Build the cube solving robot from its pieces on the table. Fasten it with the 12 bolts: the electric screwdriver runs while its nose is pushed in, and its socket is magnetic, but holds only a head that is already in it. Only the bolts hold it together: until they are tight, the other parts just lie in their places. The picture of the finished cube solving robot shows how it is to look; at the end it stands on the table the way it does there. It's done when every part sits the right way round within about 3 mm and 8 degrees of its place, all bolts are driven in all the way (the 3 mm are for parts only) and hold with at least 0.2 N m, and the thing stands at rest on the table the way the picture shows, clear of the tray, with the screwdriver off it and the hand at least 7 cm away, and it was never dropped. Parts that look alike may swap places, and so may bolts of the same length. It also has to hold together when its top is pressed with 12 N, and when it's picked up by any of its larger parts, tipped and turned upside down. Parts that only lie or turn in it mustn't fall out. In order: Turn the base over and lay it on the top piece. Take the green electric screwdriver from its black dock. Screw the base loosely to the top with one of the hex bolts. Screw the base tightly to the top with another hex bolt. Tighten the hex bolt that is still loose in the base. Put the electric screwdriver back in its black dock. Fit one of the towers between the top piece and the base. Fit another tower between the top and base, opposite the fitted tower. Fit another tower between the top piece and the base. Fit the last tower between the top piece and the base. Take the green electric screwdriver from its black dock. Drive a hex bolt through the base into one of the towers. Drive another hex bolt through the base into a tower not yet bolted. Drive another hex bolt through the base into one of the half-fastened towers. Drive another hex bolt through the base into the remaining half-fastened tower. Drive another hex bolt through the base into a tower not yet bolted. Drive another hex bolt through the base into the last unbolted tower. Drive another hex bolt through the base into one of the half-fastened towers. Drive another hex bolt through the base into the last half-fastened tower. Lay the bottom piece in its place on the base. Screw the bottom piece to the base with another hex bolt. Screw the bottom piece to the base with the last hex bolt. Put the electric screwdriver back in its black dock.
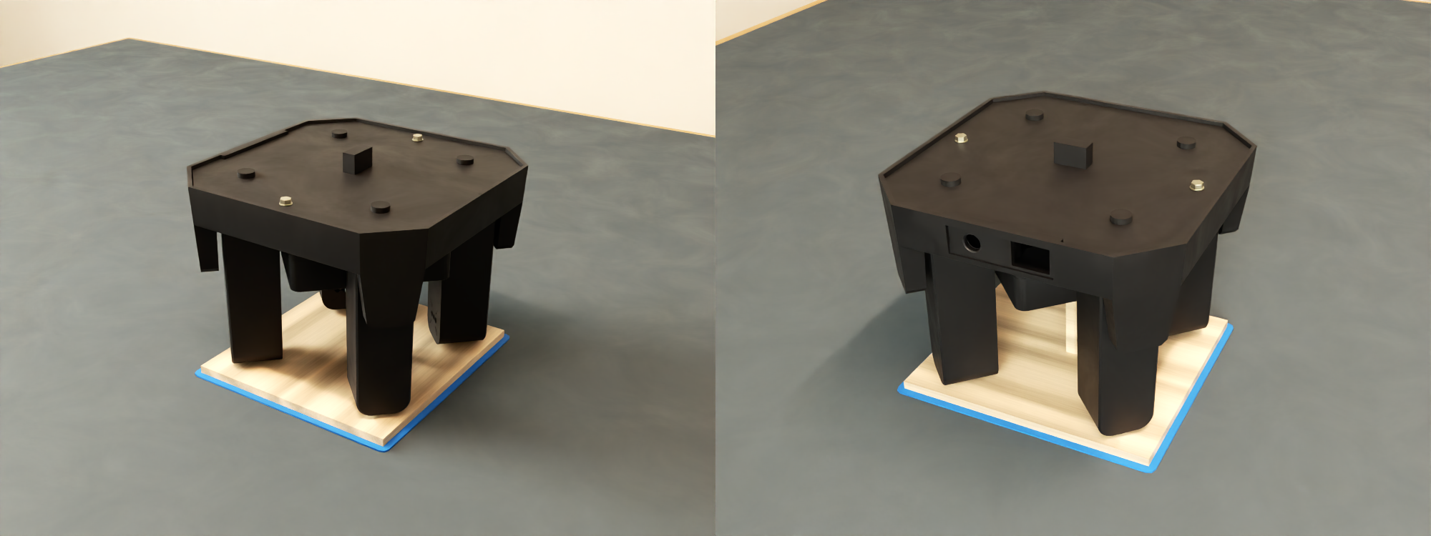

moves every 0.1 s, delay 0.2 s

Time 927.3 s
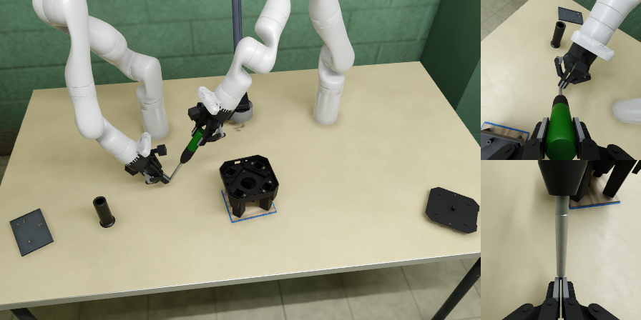C547 R438767476555583507512500401002e392625492 L468723478448585494449475582031e544615541

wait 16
R500500500500500500514
R500500500500500500504 L500499500
hold
hold
hold
hold
hold
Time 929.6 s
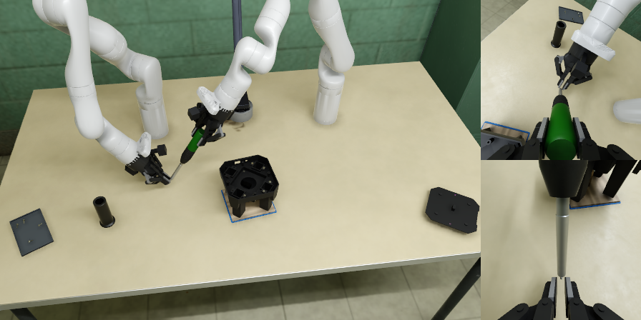C547 R438767476555583507512500401010e392625492 L468723478449586494449475582031e544615542

hold
hold
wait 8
L501498500
L501496500
R500501500500500497500 L502494500
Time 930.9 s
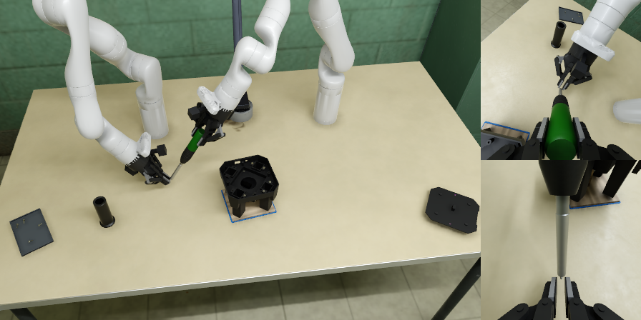C547 R438767476555583507512500401010e392625492 L468723478449586494449475582031e544615542

R500502500501500492500 L503493500
R500502500501500488500 L504493501
R501502500501500486500 L504493500
R501502500501500487500 L504494500
R501502500502500487500 L503495500
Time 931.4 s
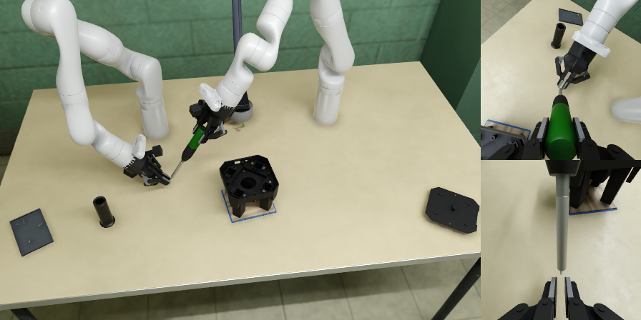C547 R438768476565576508512500401010e385629489 L470720478448585494449475582031e545614543

R501502500501500491500 L501496500
L500498500
R501500500500500499500
hold
hold
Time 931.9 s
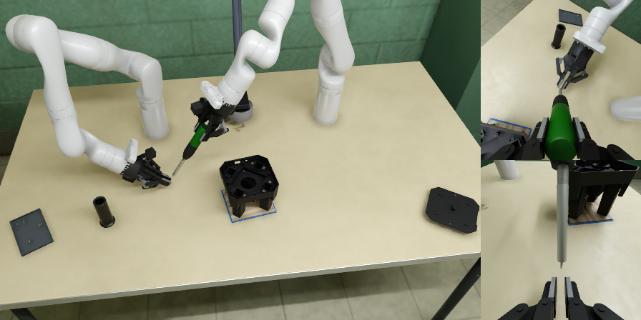C547 R439769476575565509512500401010e372640485 L471718478449586494449475582031e547614543

hold
hold
hold
hold
hold
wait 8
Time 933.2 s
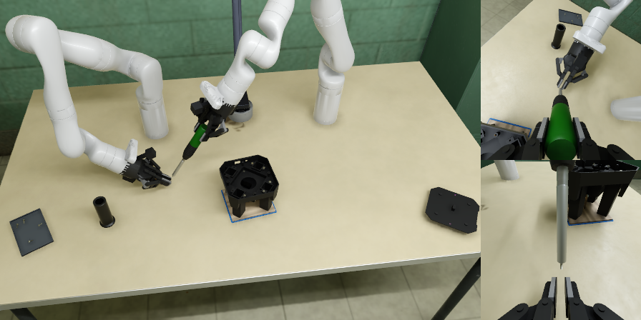C547 R439769476575565509512500401010e372640485 L471719478449586494449475582031e546614543

hold
hold
hold
hold
hold
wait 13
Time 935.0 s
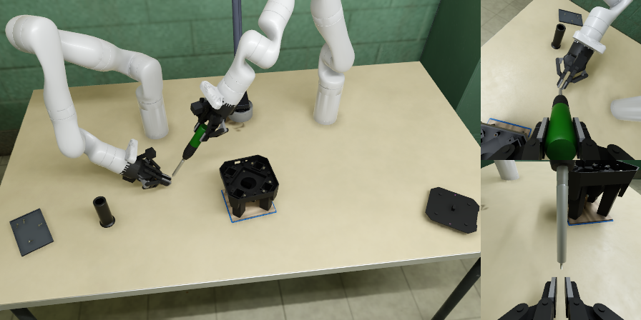C547 R439769476575565509512500401010e372640485 L471719478449586494449475582031e547614543

hold
hold
hold
hold
hold
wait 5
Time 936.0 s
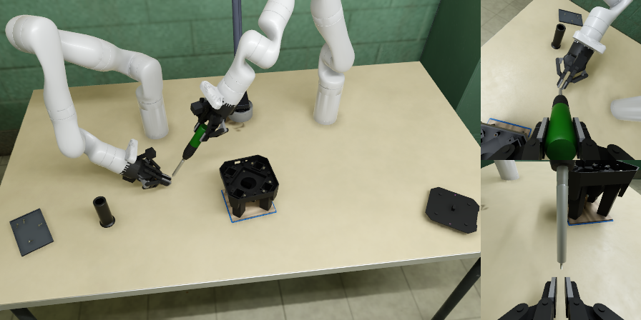C547 R439769476575565509512500401010e372640485 L471719478449586494449475582031e547614543

hold
hold
hold
hold
hold
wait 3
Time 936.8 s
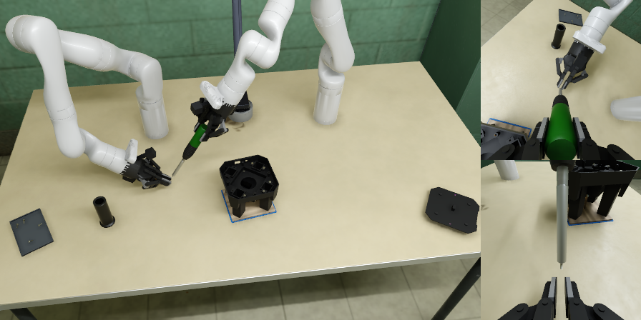C547 R439769476575565509512500401010e372640485 L471719478449586494449475582031e547614543

hold
hold
hold
hold
hold
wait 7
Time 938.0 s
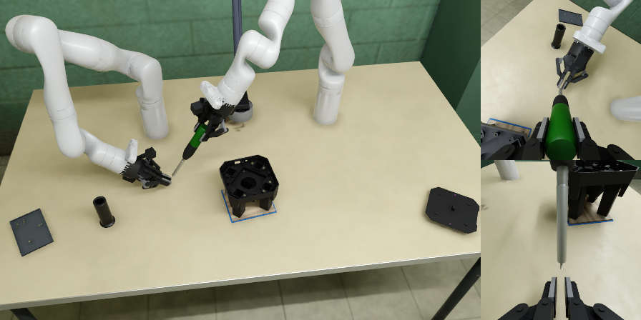C547 R439769476575565509512500401010e372640485 L471719478449586494449475582031e547614543

hold
hold
hold
hold
hold
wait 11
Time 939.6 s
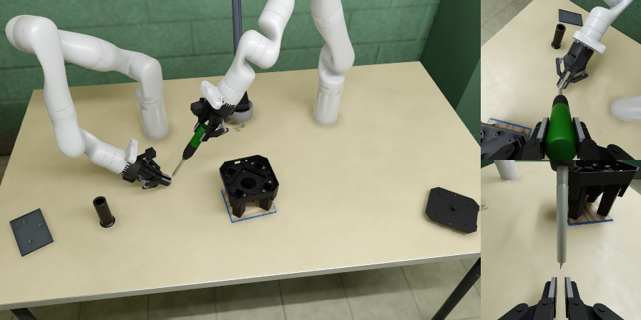C547 R439769476575565509512500401010e372640485 L471719478449586494449475582031e547614543

hold
hold
hold
hold
hold
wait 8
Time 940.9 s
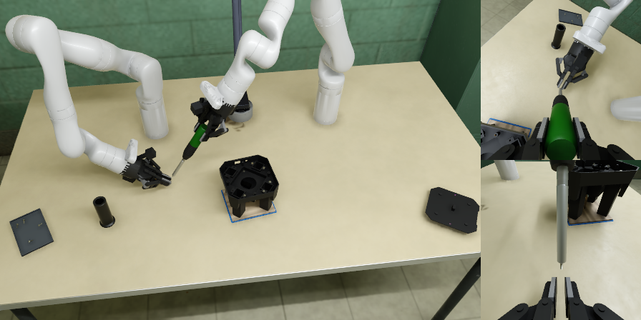C547 R439769476575565509512500401010e372640485 L471719478449586494449475582031e547614543

hold
hold
hold
hold
hold
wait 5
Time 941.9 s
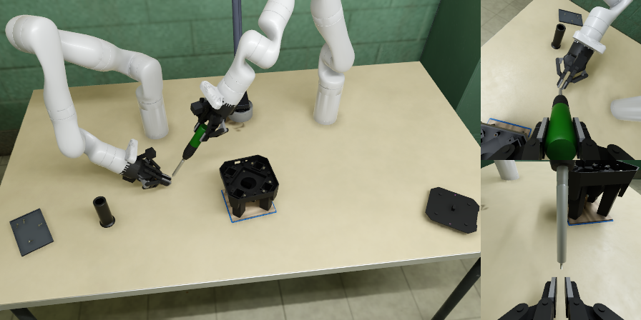C547 R439769476575565509512500401010e372640485 L471719478449586494449475582031e547614543

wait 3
R498498500 L501497500
R497494499 L503495500
R493489498500502500503 L506488499500497499500e500497511
R490483497500503501503 L509480499500492497500
R487480497500505502503 L508475500501489495500
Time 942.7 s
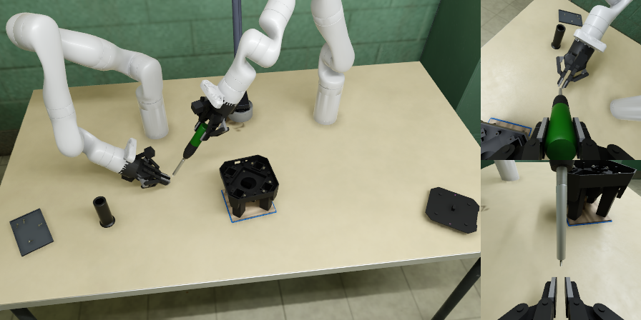C547 R438767475575565509512500401010e373639485 L472717478449586494449475582031e547613544

R486480495500508503495 L508477499501488494500
R485482494501509504500 L508480499502487494500
R485482494501509504500 L507480499502487494500
R484482494500510504506 L507481499502487494500
R483483492500513504500 L508482499503485494500
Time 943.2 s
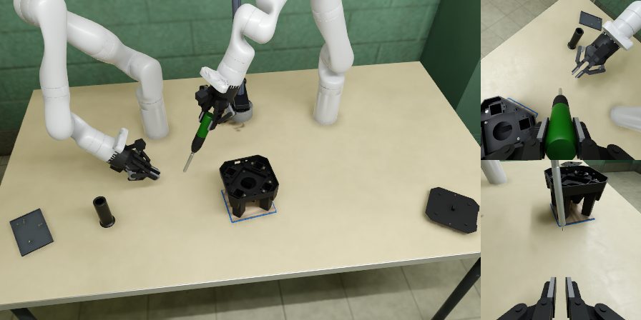C547 R431757473572569500499501400007e377628496 L476706478460591486430479568031e548611552

R482484490501514505500 L509481497504483493500
R481484490501514506500 L509481497504483493500e483506504
R480483490501515506500 L510481498505483492500
R474483487503518507500 L514480497506479492500
R469482484504520508500 L518479497508476491500
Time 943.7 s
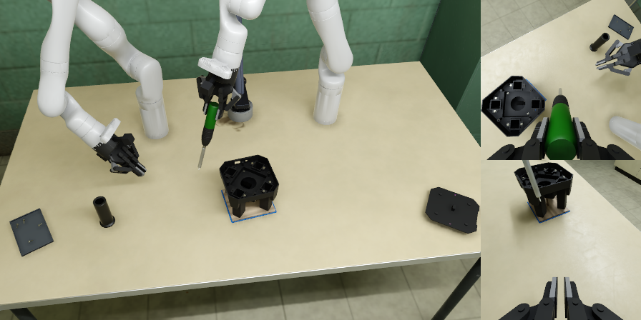C547 R421748468564575484475501403008e386617509 L481696477476596484411485544031e543613556

R466483482504521508500e532486518 L521484496508477492500
R465486482504522508500e532490510 L520491497508479494500
R464488481505522508500e529493505 L518497498508481495500
R465490482506521507500e524496501 L514502498506485495500
R466493482506521506500e521498496 L510507498504490497500
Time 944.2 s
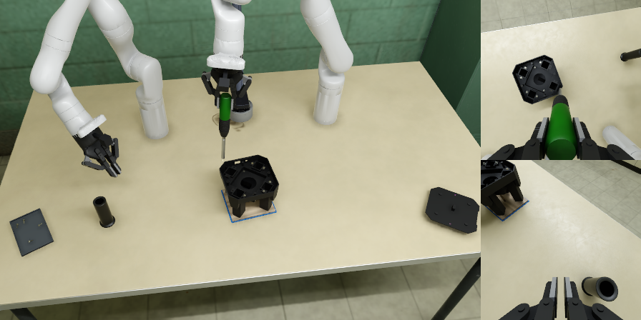C547 R404739459543585469440501420008e400610520 L491688476494600492400494504031e534618551

R466496483506521506500e519501490 L508509499503493498500
R465500483507521506500e519504481 L506506498502495499500
R463504483509522506500e519508471 L502504499
R461508481510524505500e521514459
R459511479510526504500e525523446
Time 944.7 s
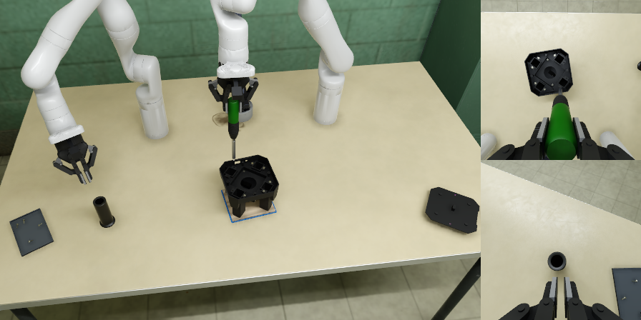C547 R386737449521592467414502450008e411610516 L495691475499600499401499488031e531620547

R457516479511528503500e526535433 L500499500
R456519478512529503500e523548424
R457524480512529501500e517562421
R461529481512528500500e507572424
R465532483511526498500e495576434
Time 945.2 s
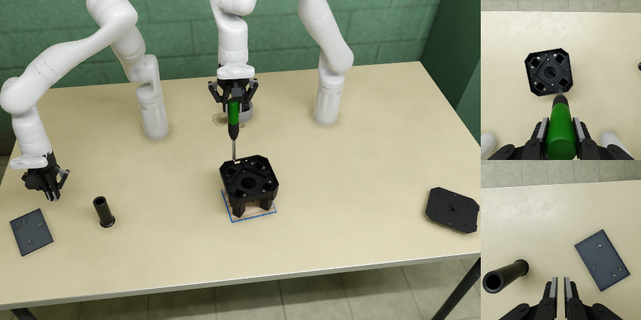C547 R363744438502598482400501499008e424625486 L495692475499600498401499488031e531621547

R470532485510524497500e485574447
R472533488509523497500e476569459
R477537489507521496500
R480539492506518496500
R486533495504511497500
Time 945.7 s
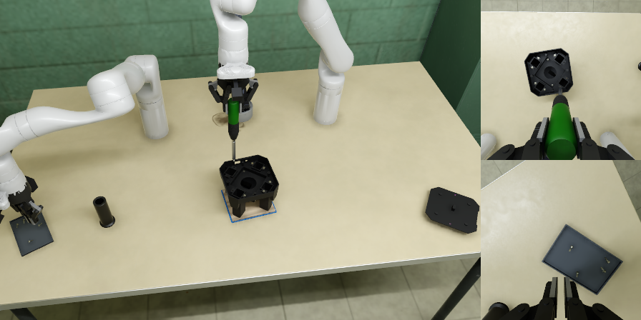C547 R347759428500600501410500544008e421662454 L495692475499600498401499488031e531620547

R493525497501505498500e487522493
R497516499500502499500
R498510501
L500500500
R500501501
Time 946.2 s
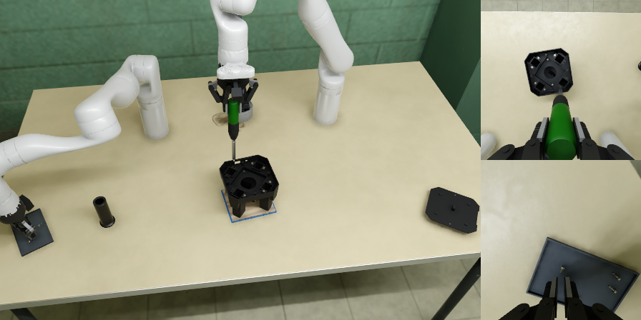C547 R342773426505600506418500557008e411678448 L495692475499600499401499488031e531621547

hold
R500500500
hold
hold
hold
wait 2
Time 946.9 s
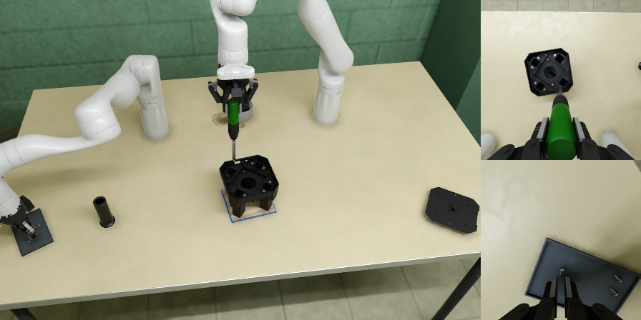C547 R342774426505600506417501556008e410679448 L495692475499600499401499488031e530621547

hold
hold
hold
hold
hold
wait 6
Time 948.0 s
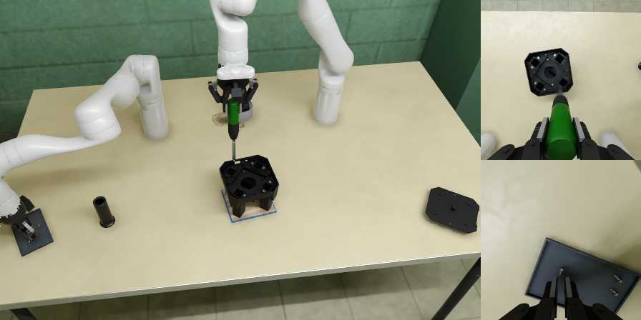C547 R342774426505600506417501556008e410679448 L495692475499600499401499488031e531621547

hold
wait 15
R500501500 L500502500
R500502500 L500505501
R501504500500499500500 L500508501
R500505501 L500509501
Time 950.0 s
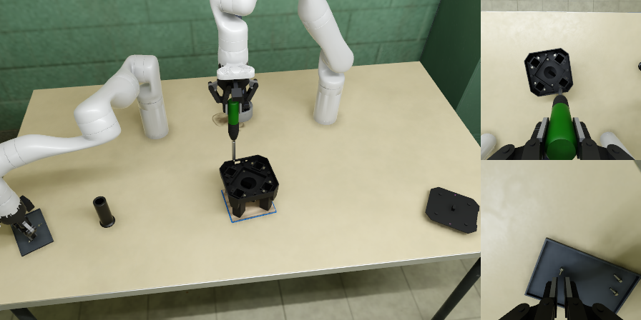C547 R342774426505600506417501556008e410679448 L495692475499600498401499488031e531621547

R500505500500499500500 L501509500
R499505500 L500507501
R500504500 L500505500
R500504500 L500503500
L501502500
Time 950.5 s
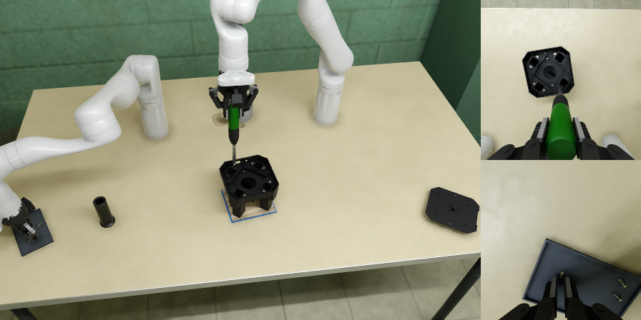C547 R342776426505600506417501555008e410680447 L495697476499600499401499488031e530621548

R501502500 L500501500
L500500499
R501502501 L500500499
L500501499
hold
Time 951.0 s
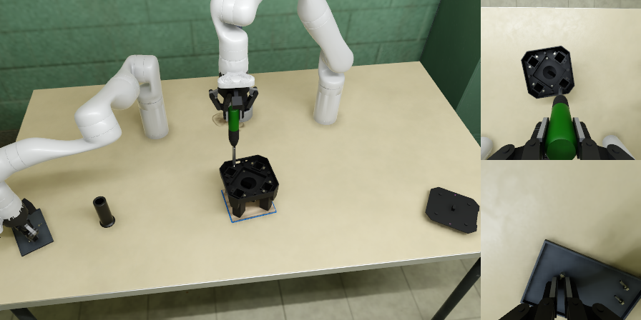C547 R342777426505600506417501555008e411680447 L495699476499600499401499488031e530621548

R501502500 L500500500
R501502500500500500495 L500500500
hold
L500501500
R501502500500500500494 L500501500
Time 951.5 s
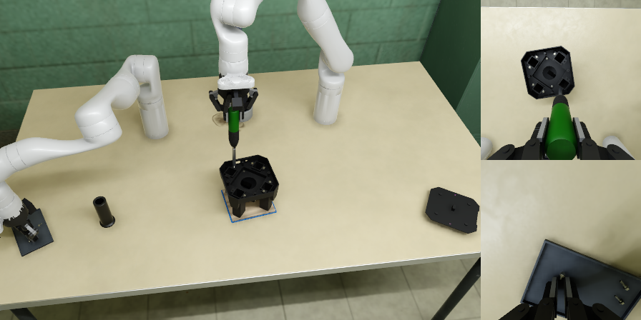C547 R342777426504600505417501555008e411680447 L495700476499600499401499488031e530621547

L500501501
hold
hold
hold
hold
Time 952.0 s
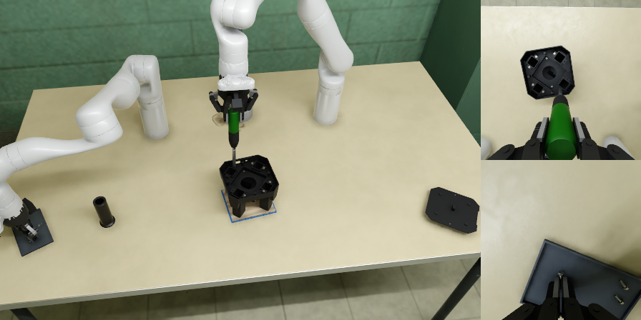C547 R342777427504600505417500556002e411680447 L495701476499600498401499488031e530621548

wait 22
R500498500 L500500499
R500492500500499500500
R501483500499498500500 L500501500
R504475501498495501500
R511469504496489502500 L500500500
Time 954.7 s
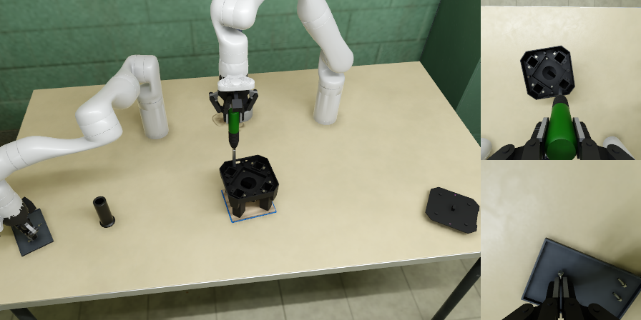C547 R342775427504600505416501555002e411679448 L495701475499600499401499488031e530621547

R517466507493484504500 L500500500
R522467510491482504500e531447524
R526471512491480504500e524437534
R528474513490479503500e516434543
R532477514490478502500e509435551
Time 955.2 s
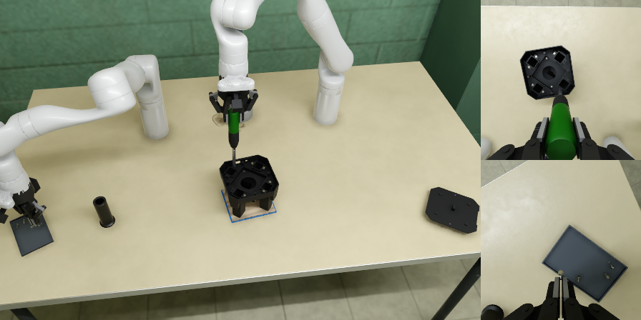C547 R350759430499600493405502532002e422661455 L495701476499600499401499488031e530621547

R534479516490478502500e500437558
R538480516489477501500e490440565
R540482517488477499500e480447569
R538485517488478498500e474459564
R535489516490479498500e475471553
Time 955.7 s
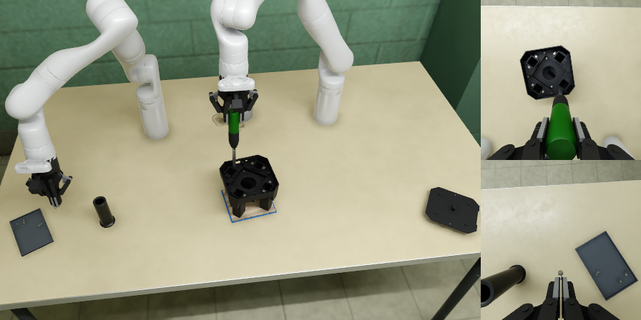C547 R368747439504596473401501490002e424627483 L495701476499600499401499488031e530621547

R533492516491481497500e476481543
R532494516491482496500e477487533
R532497517492482495500e478492525
R532499516492482494500e479496518
R532501516492482494500e477499511
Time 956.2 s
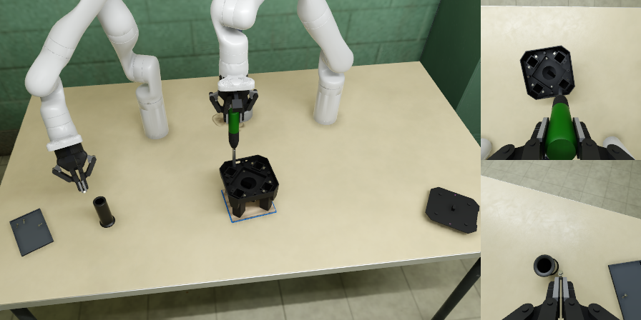C547 R386743448521589460411500454002e411612510 L495701476499600499401499488031e530621548

R532503515492482493500e475502506
R533506515493481493500e471505501
R535510517494480492500e465509496
R537513519494478491500e458514492
R539515520493477489500e451521486
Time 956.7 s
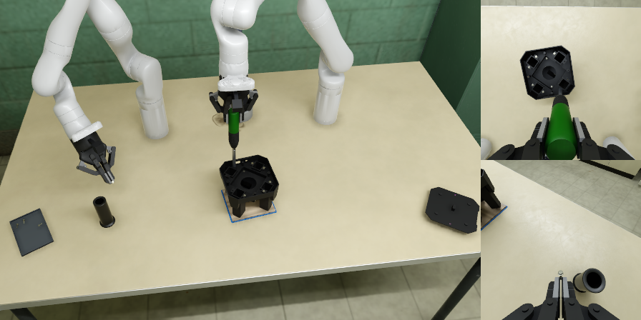C547 R404744457544580460432500426002e399611516 L495701476499600499401499488031e530621548

R541519520493475487500
R543524519494473486500
R542530519496472486500
R540533519497472486500e465558443
R532532517499476487500
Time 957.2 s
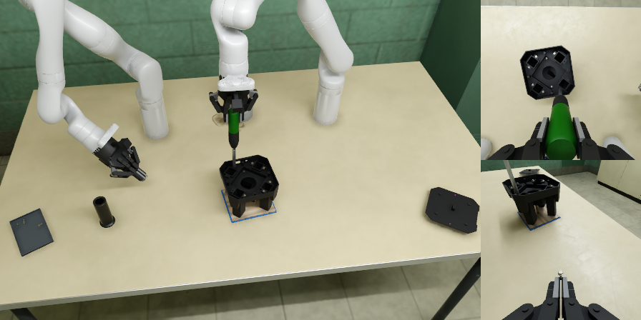C547 R425755468574564479472500404002e375624505 L495701476499600499401499488031e530621548

R524528514500480490500
R515520509500485493500
R509513506500490496500
R504506502500496498500
hold
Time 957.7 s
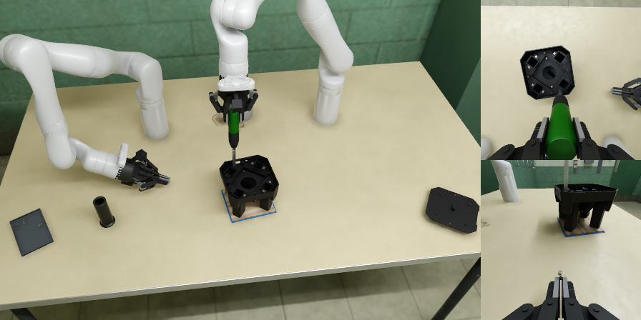C547 R438768475587548509510500400002e364651480 L495701476499600499401499488031e530621548

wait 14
L500501500
L500502500
L500503500
L500504500
L500504500
